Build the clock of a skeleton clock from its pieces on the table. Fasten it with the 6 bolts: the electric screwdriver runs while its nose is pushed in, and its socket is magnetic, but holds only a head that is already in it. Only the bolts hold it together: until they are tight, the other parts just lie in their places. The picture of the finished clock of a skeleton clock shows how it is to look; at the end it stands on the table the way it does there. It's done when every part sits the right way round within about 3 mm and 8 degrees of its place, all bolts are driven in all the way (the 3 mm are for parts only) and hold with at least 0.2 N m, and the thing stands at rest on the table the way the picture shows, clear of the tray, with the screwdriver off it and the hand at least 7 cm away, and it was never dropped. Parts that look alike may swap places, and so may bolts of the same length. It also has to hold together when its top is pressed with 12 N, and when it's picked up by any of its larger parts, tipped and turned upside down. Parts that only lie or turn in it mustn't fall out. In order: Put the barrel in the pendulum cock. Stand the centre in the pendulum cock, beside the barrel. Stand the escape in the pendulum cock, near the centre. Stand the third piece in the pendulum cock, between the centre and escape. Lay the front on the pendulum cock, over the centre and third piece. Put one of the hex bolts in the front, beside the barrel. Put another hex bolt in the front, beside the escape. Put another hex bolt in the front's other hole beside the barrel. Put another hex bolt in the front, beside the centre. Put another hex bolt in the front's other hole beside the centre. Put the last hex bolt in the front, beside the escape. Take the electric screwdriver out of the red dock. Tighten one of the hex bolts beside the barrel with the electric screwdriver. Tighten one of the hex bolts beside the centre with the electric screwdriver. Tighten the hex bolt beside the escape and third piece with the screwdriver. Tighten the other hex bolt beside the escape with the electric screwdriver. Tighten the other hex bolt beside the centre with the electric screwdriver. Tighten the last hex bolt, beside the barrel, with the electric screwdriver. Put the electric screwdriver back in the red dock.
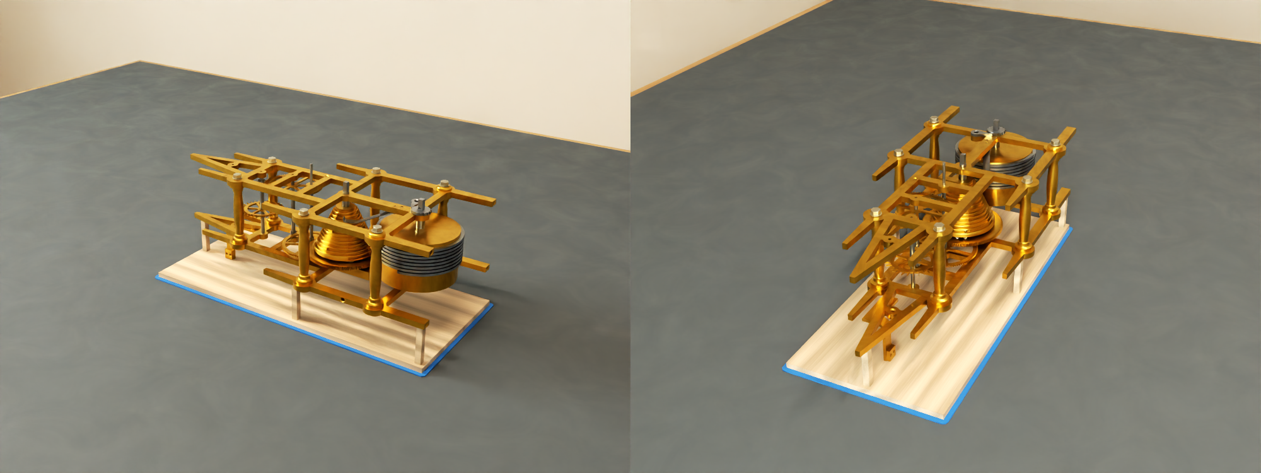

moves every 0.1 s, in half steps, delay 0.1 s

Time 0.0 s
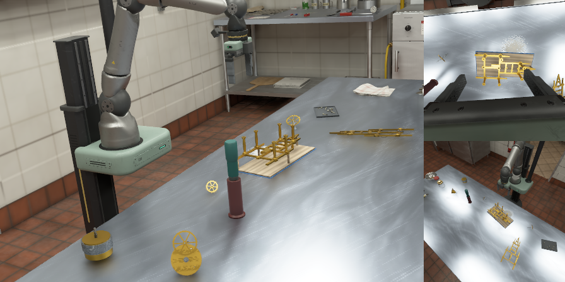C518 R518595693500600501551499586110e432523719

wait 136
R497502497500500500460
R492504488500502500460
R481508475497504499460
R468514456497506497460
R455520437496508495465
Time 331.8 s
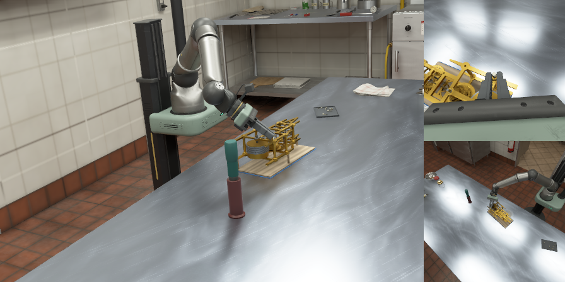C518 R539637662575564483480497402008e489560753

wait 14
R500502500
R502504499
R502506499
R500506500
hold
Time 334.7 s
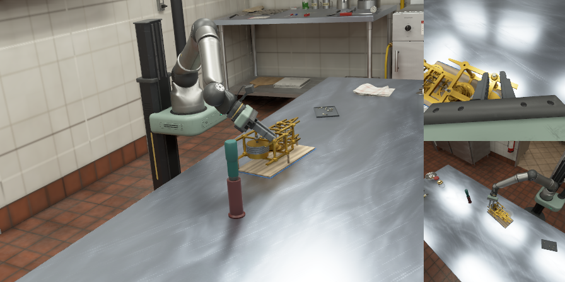C518 R539639662575564483480497402016e489560753

R498498501500500500497
R492492501
R486482503
R484472503
R486462503
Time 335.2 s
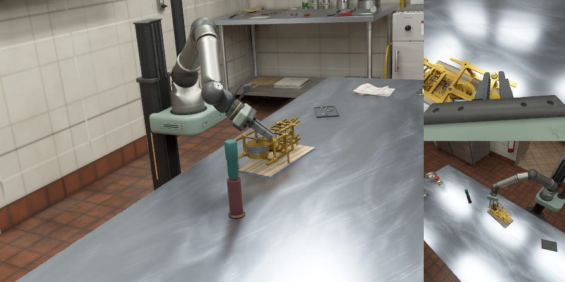C518 R537636663575564483480497402015e488558754

R488456502
R492458501
R496472501
R500488500
R500496500
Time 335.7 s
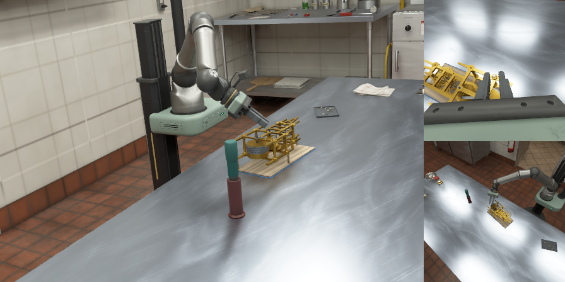C518 R535626663575564483480497402015e487554756

R500500500
hold
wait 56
R502500506498498501503
R505500515499492503500
R514502533500482506496
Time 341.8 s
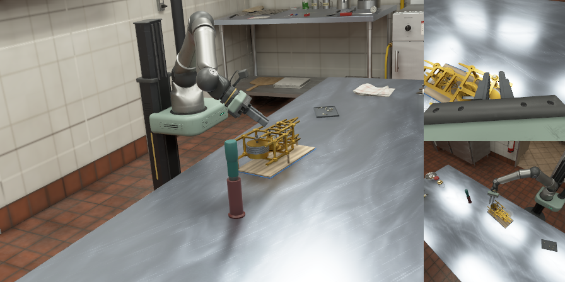C518 R535626664575564484482496402018e487554757

R525504555499472511500
R535504577498462513500
R542506591498454518500
R544508597496450520500e538488529
R544508597498448518500
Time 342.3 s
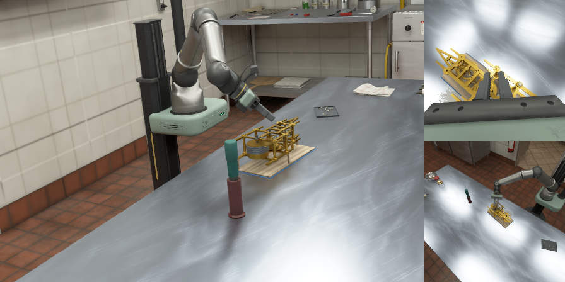C518 R544628683568573506515494401014e493550763

R542508598498448518503
R538512599496448518500
R540512598493448517500
R538512593491448516496
R537512591488448515500
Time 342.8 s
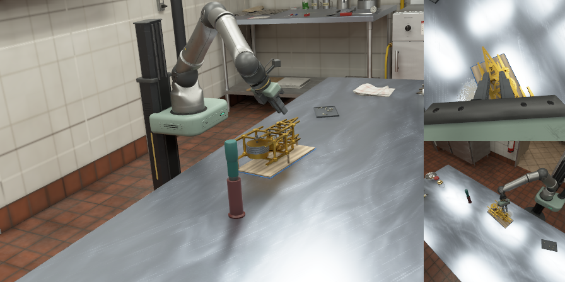C518 R556631712543585532565495424013e502547772

R537516591488448515500
R537518589487448513500
R539522588485450512500
R538524586484452510500
R536526587483450506500
